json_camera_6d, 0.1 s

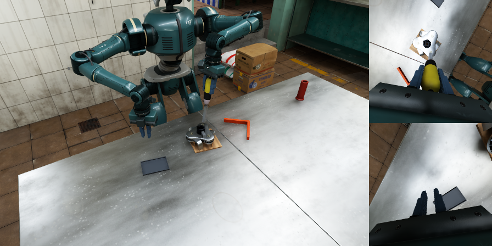R -171 51 1098, 3 79 61, 98 9 -16, 17. L 106 -148 1090, -8 84 54, -63 -46 62, 33. Base. Camera 806, -3 -79 -62
{"right": {"position": [-0.171, 0.051, 1.098], "rotation": [0.179, -0.609, 0.773, 0.983, 0.090, -0.157], "gripper": 0.017}, "left": {"position": [0.106, -0.148, 1.090], "rotation": [-0.771, 0.291, -0.566, -0.631, -0.464, 0.622], "gripper": 0.033}, "base": [0.000, 0.000, 0.000]}

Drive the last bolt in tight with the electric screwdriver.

{"right": {"position": [-0.171, 0.051, 1.098], "rotation": [0.179, -0.608, 0.773, 0.984, 0.090, -0.157], "gripper": 0.017}, "left": {"position": [0.104, -0.146, 1.090], "rotation": [-0.771, 0.291, -0.566, -0.631, -0.463, 0.622], "gripper": 0.000}, "base": [0.000, 0.000, 0.000]}
